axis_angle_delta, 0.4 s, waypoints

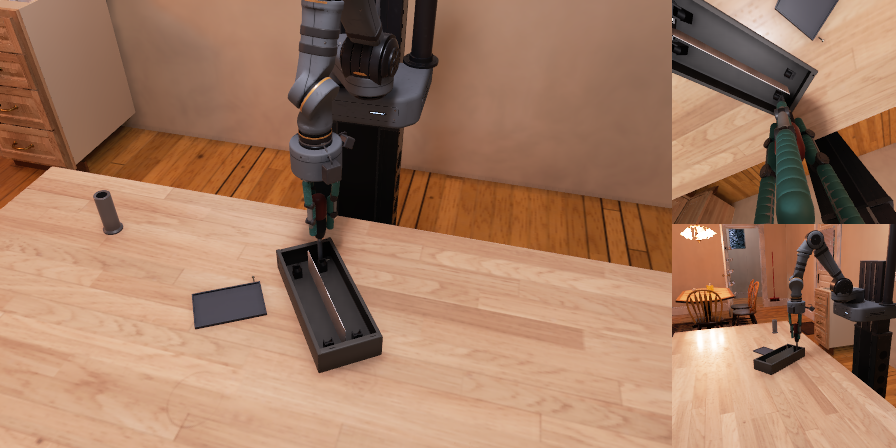R 438 45 137, 1 1 -100, 26 -96 -1, 32. Base. Camera 1294 323 886, -74 -21 -64, -27 96 -1

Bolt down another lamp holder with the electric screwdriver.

position: 0.0 0.0 -0.4; rotation: -0.60 0.19 -0.78 0.2; gripper: 0.0
base: 0.0 0.0 0.0
